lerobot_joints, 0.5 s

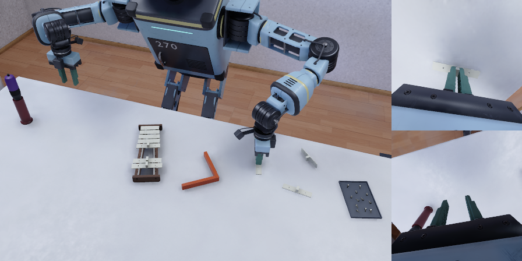R joints 98 66 -54 123 -90 107 53, 421 -330 173, 0 0 -100, 0 100 0, 40. L joints 121 75 -110 108 84 -72 136, 444 433 17, 0 0 -100, -97 -22 0, 7. Torso joints 361. Base. Camera 1373 517 965, -70 -25 -67, -33 94 0
{"right_j1.pos": 97.8, "right_j2.pos": 66.4, "right_j3.pos": -54.2, "right_j4.pos": 122.6, "right_j5.pos": -89.6, "right_j6.pos": 107.2, "right_j7.pos": 53.4, "right_grip.pos": 37, "left_j1.pos": 121.1, "left_j2.pos": 75.3, "left_j3.pos": -109.7, "left_j4.pos": 107.6, "left_j5.pos": 84.2, "left_j6.pos": -71.9, "left_j7.pos": 135.9, "left_grip.pos": 6, "t1.pos": 361.2, "forward.pos": 0.0, "left.pos": 0.0, "turn_left.pos": 0.0}

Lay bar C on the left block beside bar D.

{"right_j1.pos": 97.8, "right_j2.pos": 66.4, "right_j3.pos": -54.2, "right_j4.pos": 122.5, "right_j5.pos": -89.6, "right_j6.pos": 107.2, "right_j7.pos": 53.3, "right_grip.pos": 37, "left_j1.pos": 124.9, "left_j2.pos": 75.0, "left_j3.pos": -105.3, "left_j4.pos": 109.7, "left_j5.pos": 87.3, "left_j6.pos": -79.3, "left_j7.pos": 134.5, "left_grip.pos": 0, "t1.pos": 361.2, "forward.pos": 0.0, "left.pos": 0.0, "turn_left.pos": 0.0}
